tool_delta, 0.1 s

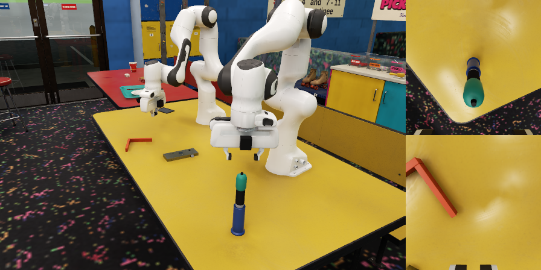R -262 560 1641, 0 100 -1, 42 0 91, 12. L 128 425 855, 0 100 1, 100 0 -2, 70. Camera 711, 0 39 92, 100 -1 0

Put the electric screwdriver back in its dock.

done
